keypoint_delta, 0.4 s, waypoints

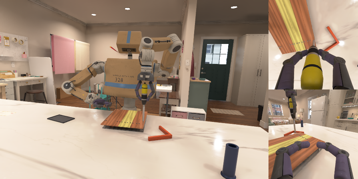R -176 275 1006, 52 2 -86, -86 0 -52, 16, tips 0 -17 130, 0 16 130. L 63 187 883, -2 100 -1, 94 2 -33, 25, tips 0 21 146, 0 -21 146. Base. Camera 378, 1 16 99, 100 -4 0

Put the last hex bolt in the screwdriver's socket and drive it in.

R499500500497500497505500502t500500500i500500500 L500502500486500505514500495t500478491i500534482 B500500500
